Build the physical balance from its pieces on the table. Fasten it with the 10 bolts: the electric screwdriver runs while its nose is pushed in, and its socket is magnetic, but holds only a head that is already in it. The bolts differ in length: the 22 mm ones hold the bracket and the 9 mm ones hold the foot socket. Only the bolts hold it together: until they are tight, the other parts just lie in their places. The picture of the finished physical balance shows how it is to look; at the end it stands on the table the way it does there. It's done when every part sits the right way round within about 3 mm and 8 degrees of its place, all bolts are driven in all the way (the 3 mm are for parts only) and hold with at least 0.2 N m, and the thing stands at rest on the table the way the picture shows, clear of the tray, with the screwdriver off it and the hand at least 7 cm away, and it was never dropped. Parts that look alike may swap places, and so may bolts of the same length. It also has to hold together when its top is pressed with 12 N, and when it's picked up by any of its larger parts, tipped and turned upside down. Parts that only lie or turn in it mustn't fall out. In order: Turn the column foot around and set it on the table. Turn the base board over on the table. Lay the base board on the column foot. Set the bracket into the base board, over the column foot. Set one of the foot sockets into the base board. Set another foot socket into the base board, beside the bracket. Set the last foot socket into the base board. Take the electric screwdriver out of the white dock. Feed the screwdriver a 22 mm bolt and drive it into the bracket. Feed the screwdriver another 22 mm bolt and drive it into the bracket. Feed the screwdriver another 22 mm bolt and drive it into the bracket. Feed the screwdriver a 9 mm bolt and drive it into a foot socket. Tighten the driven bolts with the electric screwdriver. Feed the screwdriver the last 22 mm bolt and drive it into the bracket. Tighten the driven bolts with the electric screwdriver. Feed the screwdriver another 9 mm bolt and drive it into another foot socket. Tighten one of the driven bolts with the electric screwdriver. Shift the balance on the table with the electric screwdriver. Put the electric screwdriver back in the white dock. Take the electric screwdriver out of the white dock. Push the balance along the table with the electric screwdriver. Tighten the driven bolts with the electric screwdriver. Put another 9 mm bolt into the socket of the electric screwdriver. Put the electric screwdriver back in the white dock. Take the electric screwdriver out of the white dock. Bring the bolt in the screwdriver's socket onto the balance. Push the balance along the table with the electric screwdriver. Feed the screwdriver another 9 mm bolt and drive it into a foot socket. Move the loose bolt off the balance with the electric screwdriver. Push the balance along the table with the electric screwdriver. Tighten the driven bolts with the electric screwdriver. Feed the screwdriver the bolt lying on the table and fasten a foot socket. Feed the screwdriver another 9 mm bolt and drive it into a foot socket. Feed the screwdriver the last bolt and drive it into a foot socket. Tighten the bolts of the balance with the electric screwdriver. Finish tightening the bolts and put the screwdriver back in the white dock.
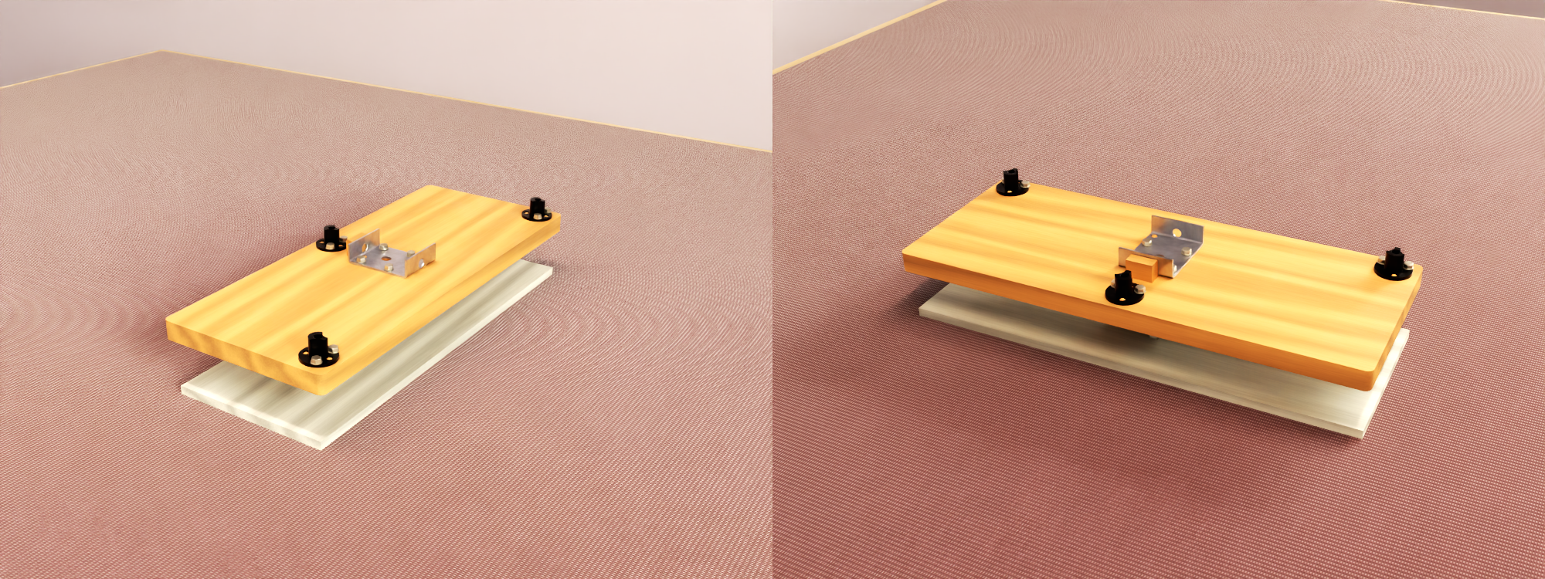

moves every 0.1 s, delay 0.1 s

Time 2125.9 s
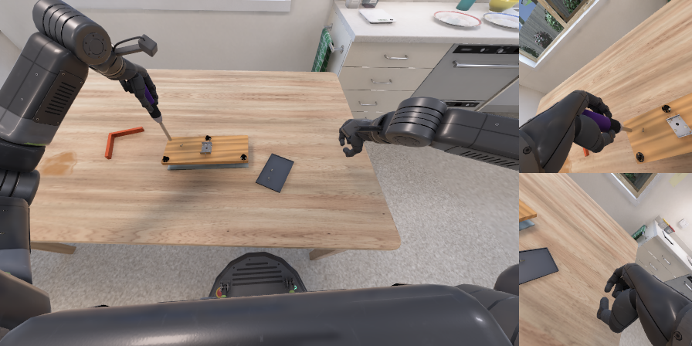C558 R564601334499600500493500600002t518534607i518560608m507543574r490540566l479539560e630541264 L418580359498600492519492402022t515472623i524436625m506434625r490457556l478458550e385564278 E497553

L497497507t502479493
hold
L500498499
hold
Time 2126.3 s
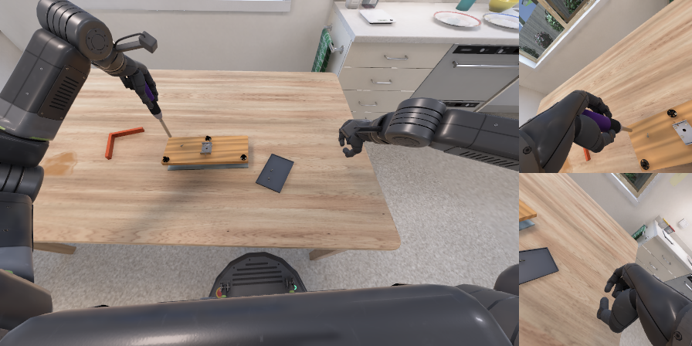C558 R564602334499600500493500600002t518534607i518560608m507543574r490540566l479539560e630542264 L417580362498600492519493402022t515472624i524436625m506434625r490457556l478458550e386563280 E497553

hold
hold
hold
hold
